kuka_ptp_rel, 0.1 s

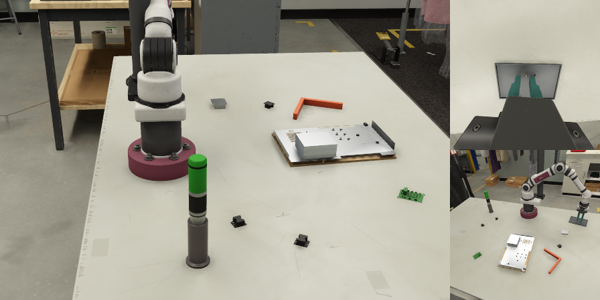R joints -88 51 85 -13 50 88, 16 465 786, 0 0 -100, -23 -97 0, 18. Camera 1 -1324 1496, 11 88 -47, 99 -11 2

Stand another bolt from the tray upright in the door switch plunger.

PTP_REL {A1 -0.01, A2 0.14, A3 -0.04, A4 0.02, A5 -0.11, A6 0.55}
GRIP(11.2)
